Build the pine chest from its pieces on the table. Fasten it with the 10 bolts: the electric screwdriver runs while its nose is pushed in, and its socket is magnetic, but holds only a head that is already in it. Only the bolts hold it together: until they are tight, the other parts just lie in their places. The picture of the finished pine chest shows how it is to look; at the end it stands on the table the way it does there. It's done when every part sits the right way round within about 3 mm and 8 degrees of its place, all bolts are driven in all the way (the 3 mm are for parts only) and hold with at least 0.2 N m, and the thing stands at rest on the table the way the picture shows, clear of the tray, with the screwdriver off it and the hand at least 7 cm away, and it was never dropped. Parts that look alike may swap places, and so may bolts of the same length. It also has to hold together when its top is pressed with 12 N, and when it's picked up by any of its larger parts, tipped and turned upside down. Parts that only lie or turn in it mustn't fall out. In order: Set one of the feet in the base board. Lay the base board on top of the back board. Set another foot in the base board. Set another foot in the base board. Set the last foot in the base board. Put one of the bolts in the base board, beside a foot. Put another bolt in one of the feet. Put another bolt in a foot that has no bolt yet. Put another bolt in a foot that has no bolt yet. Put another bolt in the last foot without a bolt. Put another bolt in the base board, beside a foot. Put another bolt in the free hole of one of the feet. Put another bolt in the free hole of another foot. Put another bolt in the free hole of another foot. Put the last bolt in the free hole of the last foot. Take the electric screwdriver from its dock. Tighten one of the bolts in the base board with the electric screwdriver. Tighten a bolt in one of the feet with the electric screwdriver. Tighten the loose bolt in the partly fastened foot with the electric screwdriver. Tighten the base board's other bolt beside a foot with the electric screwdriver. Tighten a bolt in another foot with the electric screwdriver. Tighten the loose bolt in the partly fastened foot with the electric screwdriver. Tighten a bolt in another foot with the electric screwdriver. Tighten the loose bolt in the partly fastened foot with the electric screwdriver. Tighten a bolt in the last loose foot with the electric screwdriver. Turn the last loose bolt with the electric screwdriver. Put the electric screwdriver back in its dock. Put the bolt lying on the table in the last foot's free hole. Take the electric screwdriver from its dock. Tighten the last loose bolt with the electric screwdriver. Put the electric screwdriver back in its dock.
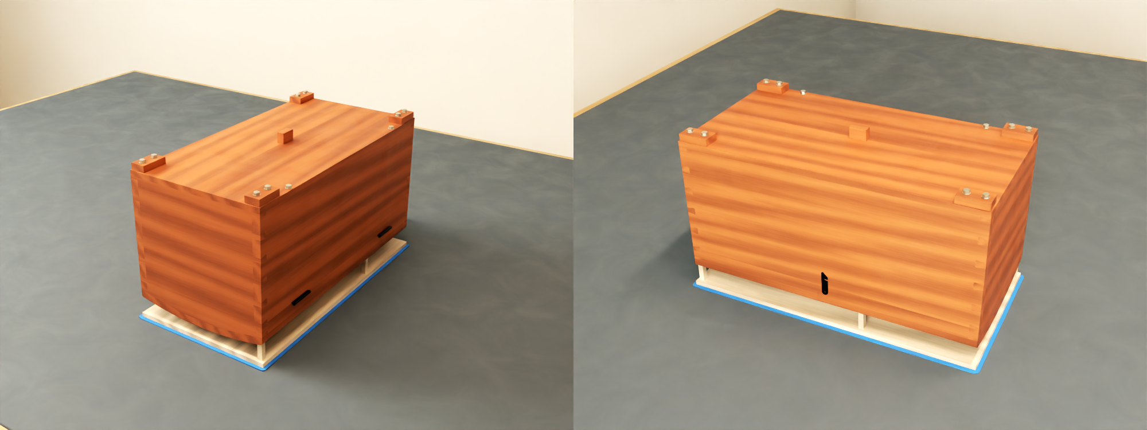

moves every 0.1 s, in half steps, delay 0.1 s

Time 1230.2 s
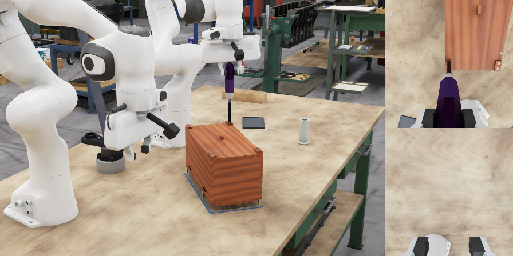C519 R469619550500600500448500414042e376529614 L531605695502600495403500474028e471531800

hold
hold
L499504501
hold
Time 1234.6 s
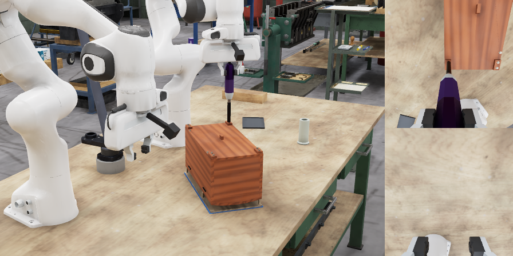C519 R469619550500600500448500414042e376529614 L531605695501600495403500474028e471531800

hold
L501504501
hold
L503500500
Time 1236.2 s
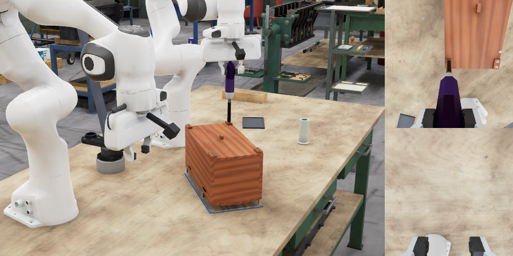C519 R469619550500600500448500414042e376529614 L531604696500600495403499474028e470531800

L503490500
hold
L501490499
L501492499
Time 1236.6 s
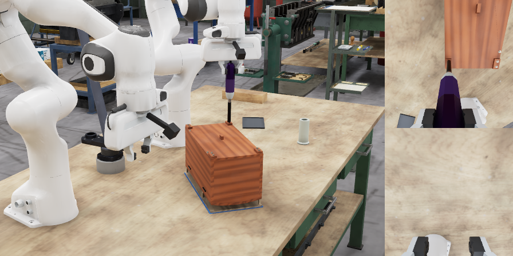C519 R469619550500600500448500414042e376529614 L532604696500600495403499474028e470531800

L501492499
hold
hold
hold
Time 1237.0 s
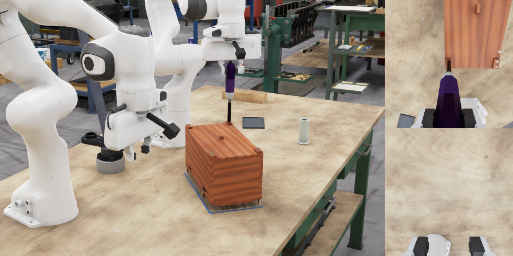C519 R469619550500600500448500414042e376529614 L532603695500600495403499474028e470531800

hold
hold
hold
hold
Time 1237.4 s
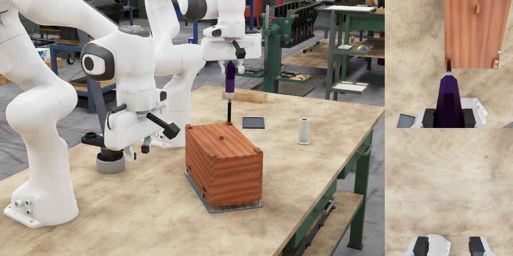C519 R469619550500600500448500414042e376529614 L532603695500600495403499474028e470531800

hold
hold
hold
hold
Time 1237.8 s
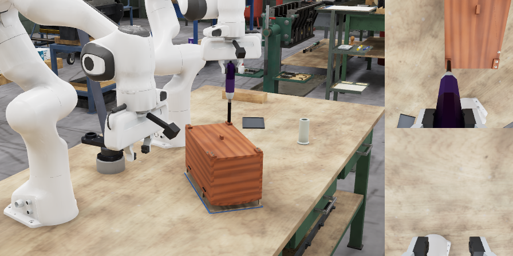C519 R469619550500600500448500414042e376529614 L532603695500600495403499474028e470531800

L501498501
hold
hold
L500498500500500494500
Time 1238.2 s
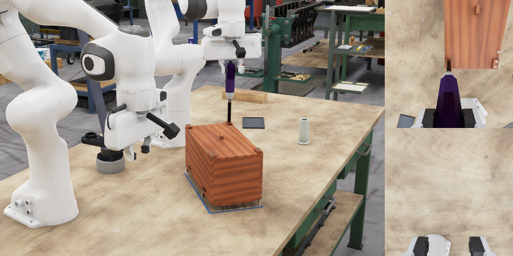C519 R469619550500600500448500414042e376529614 L532603695500600494403498474028e470531800

hold
L501498499502500496500
hold
hold
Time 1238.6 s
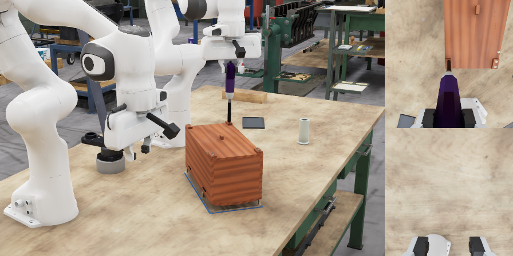C519 R469619550500600500448500414042e376529614 L532603695501600495403499474028e470531800

L501500501
L501502501500500497500
L501500501
hold
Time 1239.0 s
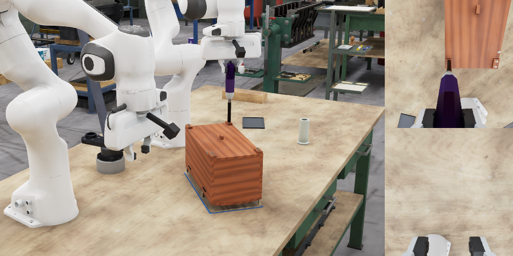C519 R469619550500600500448500414042e376529614 L532603695500600495404499474028e470531800

hold
hold
hold
L500502500
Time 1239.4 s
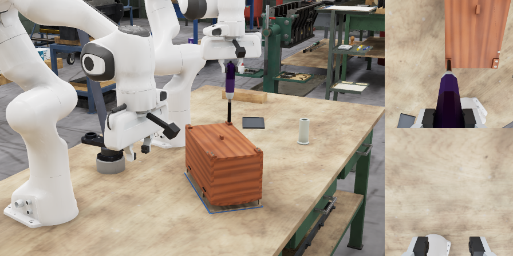C519 R469619550500600500448500414042e376529614 L532602695500600495403499474028e470531800

hold
hold
hold
hold
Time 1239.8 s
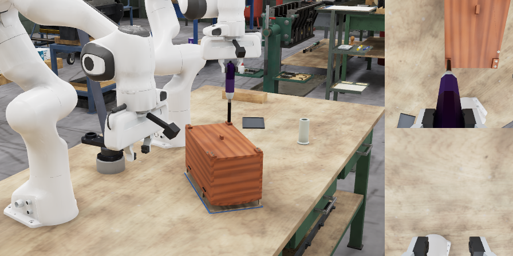C519 R469619550500600500448500414042e376529614 L532602695500600495403499474028e470531800

hold
hold
hold
hold
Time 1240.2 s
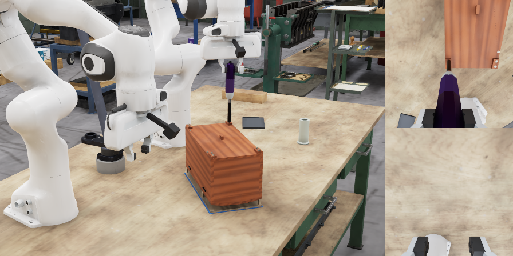C519 R469619550500600500448500414042e376529614 L532602695500600495404499474028e470531800

hold
hold
hold
hold
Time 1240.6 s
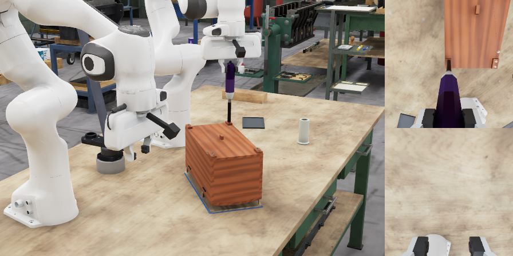C519 R469619550500600500448500414042e376529614 L532602695500600495403499474027e470531800

hold
hold
hold
hold
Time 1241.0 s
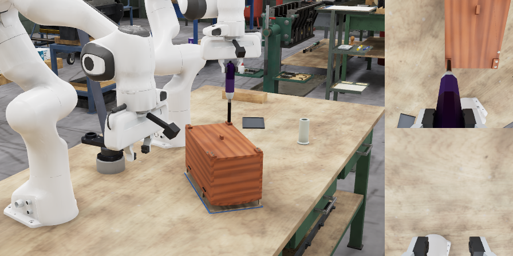C519 R469619550500600500448500414042e376529614 L532602695500600495404499474028e470531800

hold
hold
hold
hold
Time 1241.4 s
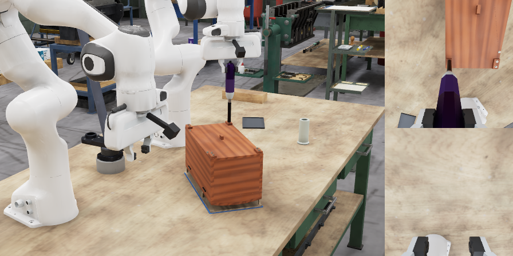C519 R469619550500600500448500414042e376529614 L532602695500600495403499474028e470531800

hold
hold
hold
hold
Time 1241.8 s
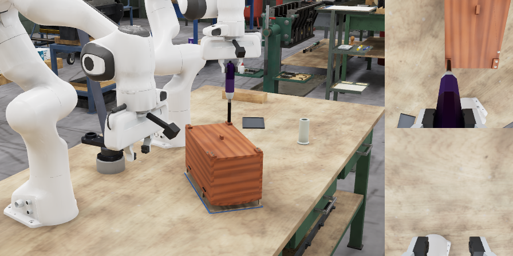C519 R469619550500600500448500414042e376529614 L532602695500600494403499474028e470531800

hold
hold
hold
hold
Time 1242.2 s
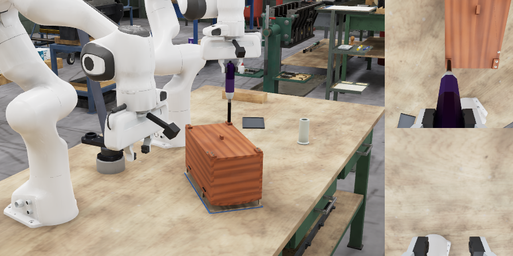C519 R469619550500600500448500414042e376529614 L532602695500600495404499474028e470531800

hold
hold
hold
hold
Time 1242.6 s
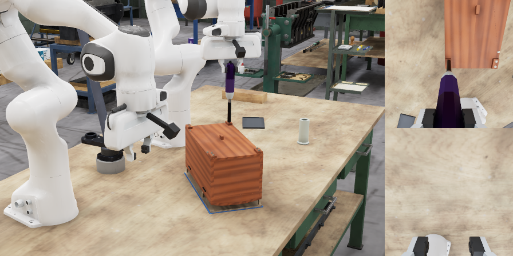C519 R469619550500600500448500414042e376529614 L532602695500600495403499474028e470531800

hold
hold
hold
hold
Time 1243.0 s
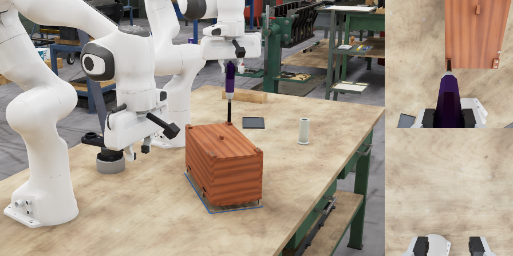C519 R469619550500600500448500414042e376529614 L532602695500600495404499474028e470531800

hold
hold
hold
hold
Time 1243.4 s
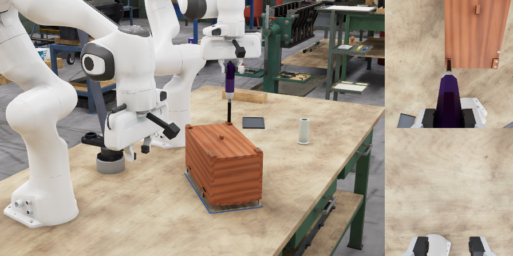C519 R469619550500600500448500414042e376529614 L532602695500600495403499474028e470531800

hold
hold
hold
hold
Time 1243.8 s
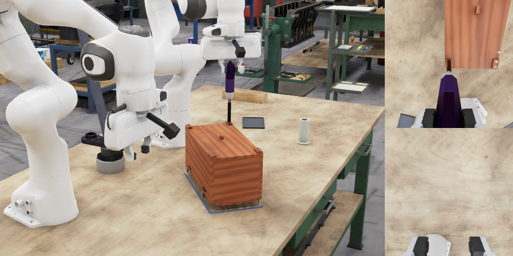C519 R469619550500600500448500414042e376529614 L532602695500600494403499474028e470531800

L501504501
hold
L499506501
hold
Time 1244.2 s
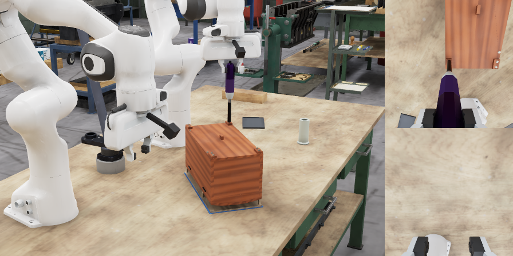C519 R469619550500600500448500414042e376529614 L532603696501600495404499474028e470531800

L500506500
L500506500
hold
hold
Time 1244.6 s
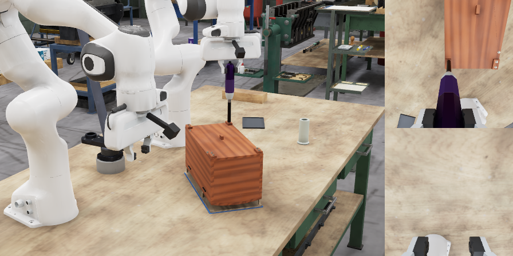C519 R469619550500600500448500414042e376529614 L531603695501600494404499474028e470531800

hold
hold
hold
hold
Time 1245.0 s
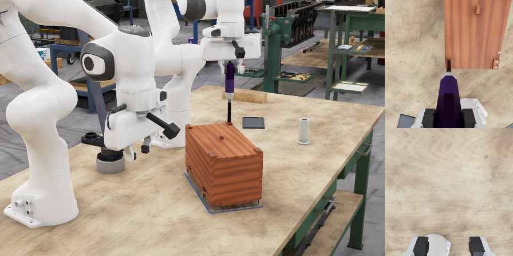C519 R469619550500600500448500414042e376529614 L532603695501600494404499474028e470531800

hold
hold
hold
L501504501
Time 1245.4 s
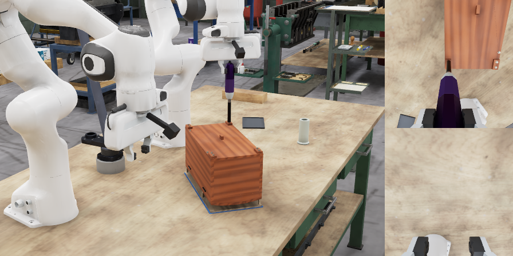C519 R469619550500600500448500414042e376529614 L531603695501600494404499474028e470531800

hold
L501502501
hold
hold
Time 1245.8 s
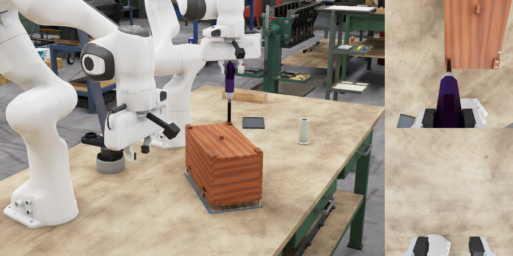C519 R469619550500600500448500414042e376529614 L531603696501600494403499474027e470531800

hold
hold
hold
hold
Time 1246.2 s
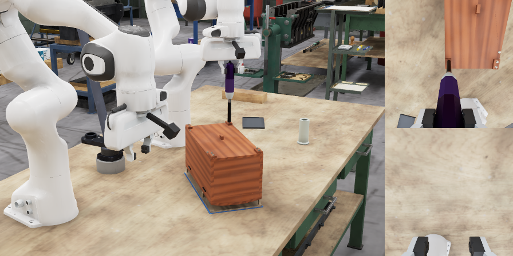C519 R469619550500600500448500414042e376529614 L531603696500600494404499474028e470531800

hold
hold
hold
hold
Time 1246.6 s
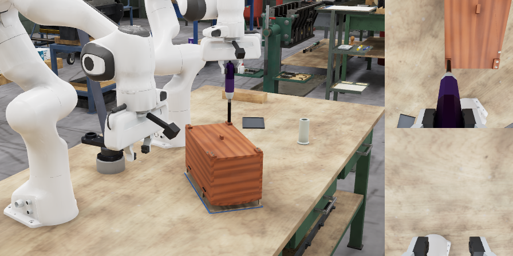C519 R469619550500600500448500414042e376529614 L531603696501600495404499474028e470531800

hold
hold
hold
L500504500
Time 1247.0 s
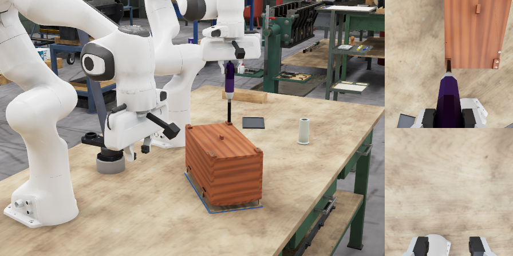C519 R469619550500600500448500414042e376529614 L531603696501600494403499474028e470531800

L500502500
L500502500
L501500501
hold
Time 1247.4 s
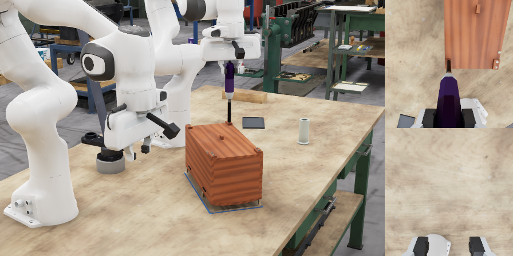C519 R469619550500600500448500414042e376529614 L531604696501600494403499474028e470531800

L501502501
hold
hold
hold
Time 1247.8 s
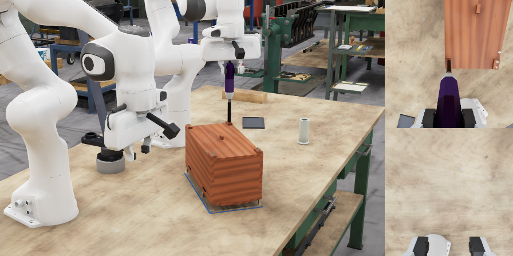C519 R469619550500600500448500414042e376529614 L531604696501600494404500474028e470531800

hold
L500500500
hold
hold
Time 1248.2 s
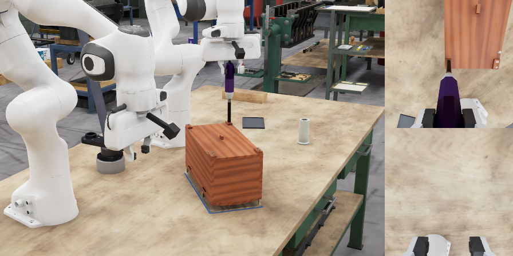C519 R469619550500600500448500414042e376529614 L531604696501600494403499474028e470531800

hold
hold
hold
hold
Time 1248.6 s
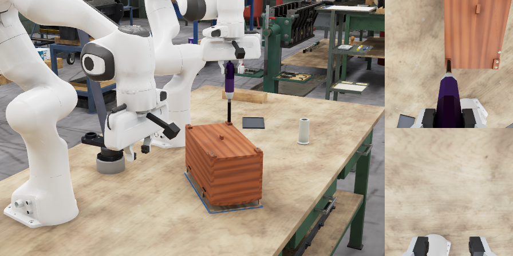C519 R469619550500600500448500414042e376529614 L531603696501600494404500474028e470531800

L501502501
hold
hold
hold
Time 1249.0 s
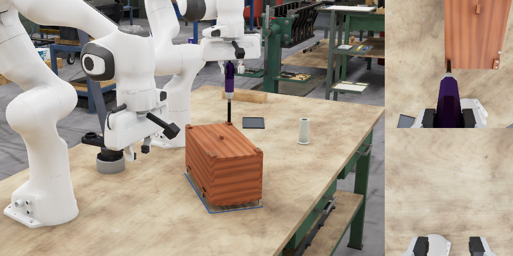C519 R469619550500600500448500414042e376529614 L531603696501600494403499474028e470531800

hold
hold
hold
hold
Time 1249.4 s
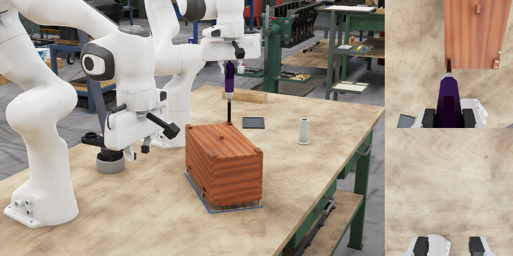C519 R469619550500600500448500414042e376529614 L531604696501600494403499474028e470531800

hold
hold
hold
hold
